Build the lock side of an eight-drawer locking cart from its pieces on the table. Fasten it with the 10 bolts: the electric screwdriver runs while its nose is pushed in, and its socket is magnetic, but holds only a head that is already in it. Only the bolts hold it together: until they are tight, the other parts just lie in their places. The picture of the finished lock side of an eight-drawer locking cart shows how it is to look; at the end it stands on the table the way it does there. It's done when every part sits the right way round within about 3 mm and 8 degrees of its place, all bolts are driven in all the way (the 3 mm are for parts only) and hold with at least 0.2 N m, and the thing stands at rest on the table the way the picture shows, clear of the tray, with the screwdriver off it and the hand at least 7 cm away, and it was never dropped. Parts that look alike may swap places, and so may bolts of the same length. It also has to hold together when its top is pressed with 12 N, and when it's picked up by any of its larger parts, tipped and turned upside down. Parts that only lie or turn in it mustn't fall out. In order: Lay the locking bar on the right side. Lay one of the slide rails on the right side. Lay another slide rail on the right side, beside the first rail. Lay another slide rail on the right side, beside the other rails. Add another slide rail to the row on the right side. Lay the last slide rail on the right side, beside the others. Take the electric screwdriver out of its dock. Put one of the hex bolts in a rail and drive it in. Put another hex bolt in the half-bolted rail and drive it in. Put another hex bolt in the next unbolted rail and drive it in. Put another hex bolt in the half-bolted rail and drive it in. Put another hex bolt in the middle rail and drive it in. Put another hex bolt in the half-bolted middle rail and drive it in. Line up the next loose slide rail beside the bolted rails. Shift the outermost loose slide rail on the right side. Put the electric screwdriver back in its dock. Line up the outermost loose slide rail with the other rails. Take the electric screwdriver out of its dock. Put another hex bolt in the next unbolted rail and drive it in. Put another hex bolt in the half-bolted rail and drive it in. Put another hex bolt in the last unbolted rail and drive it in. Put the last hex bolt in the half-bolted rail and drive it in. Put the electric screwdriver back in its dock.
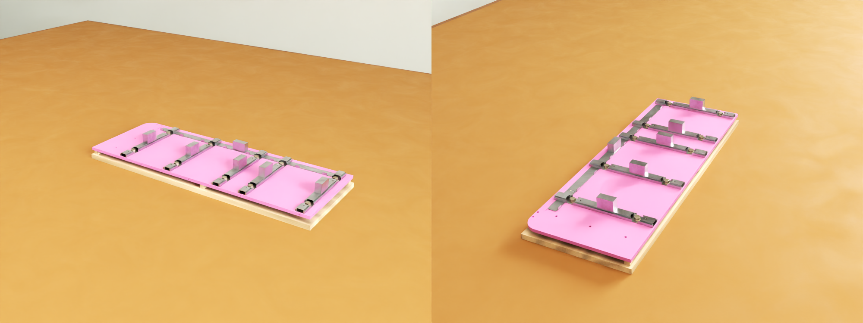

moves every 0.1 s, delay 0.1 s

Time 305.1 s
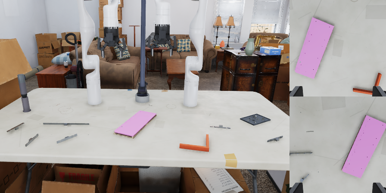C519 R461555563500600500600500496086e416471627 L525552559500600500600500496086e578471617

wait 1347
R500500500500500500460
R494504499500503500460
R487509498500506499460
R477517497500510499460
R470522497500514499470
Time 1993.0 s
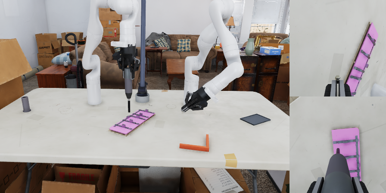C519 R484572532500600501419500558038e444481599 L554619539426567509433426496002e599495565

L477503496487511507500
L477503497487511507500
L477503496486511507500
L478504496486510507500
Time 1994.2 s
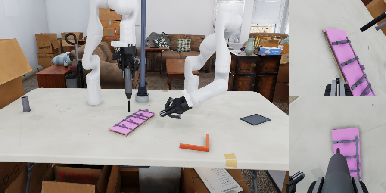C519 R484572532500600501419500558038e444481599 L524623532413548511472434570002e605512550

L477502495485508507500
L477502496484508507500
L477504497484507507500
L478504496484507507500
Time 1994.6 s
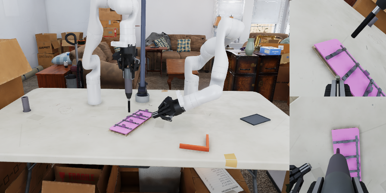C519 R484572532500600501419500558038e444481599 L514624531410542512488450586002e606520545

L478502496484507507500
L477503497484506507500e498519488
L476503498484506508500
L477503498484506508500
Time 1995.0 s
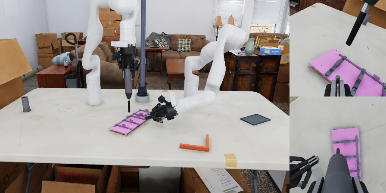C519 R484572532500600501419500558038e444481599 L504625529407535512501471596002e606528540

L478502499484505507500
L477501501485505506500
L476501502487504506500
L476502503491503504500
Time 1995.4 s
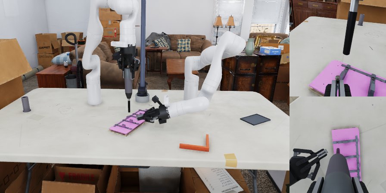C519 R484572532500600501419500558038e444481599 L494626529405528512511494599002e605536536

L479502503496501502500
L485500501
L493501501
hold
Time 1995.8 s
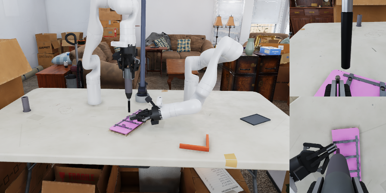C519 R484572532500600501419500558038e444481599 L486627530404526512513501599002e602539534

hold
hold
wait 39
R500499499
R500502497
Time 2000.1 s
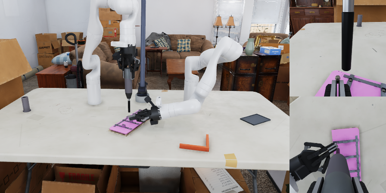C519 R484572532500600501419500558038e444481599 L487627530404526512513500599002e602539534

R499504495
R499505495
R499503495
R499503497
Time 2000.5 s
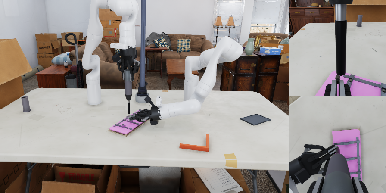C519 R484574530500600501419500558038e445482598 L487627530404526512513500599002e602539534

R499502498 L500499500
R500501500
R500500500
R500500500
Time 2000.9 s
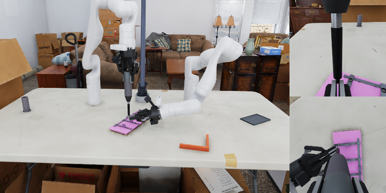C519 R483576530500600501419500558038e445482597 L487626530404526512513500599002e602539534

hold
R500500500
hold
hold
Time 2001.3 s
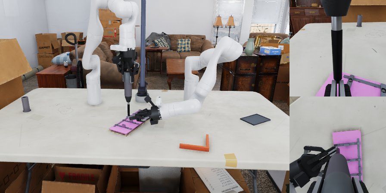C519 R483576530500600501419500558038e445483597 L487626530404526512513500599002e603539534

hold
R500499500
hold
hold
R500499501
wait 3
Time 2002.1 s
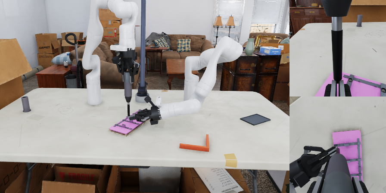C519 R483576530500600500419500558038e445482597 L487626530404526512513500599002e602539534

hold
hold
hold
hold
R500499500
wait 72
L500500500500500500506
hold
hold
hold
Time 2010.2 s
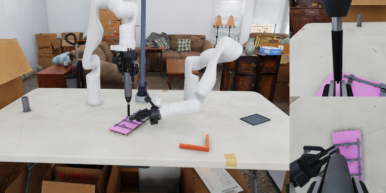C519 R483577530500600501419500558038e445482597 L486626530404526512513500599012e602539534

hold
hold
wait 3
L502500500
L505500500
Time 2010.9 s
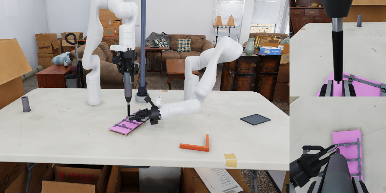C519 R483577530500600501419500558038e445482597 L487626530404526512513500599012e603539534

L510500501500500498500
R500499500 L514501503499500496488
R500505501 L515501511498501491500
R501514503 L515504521498502487500
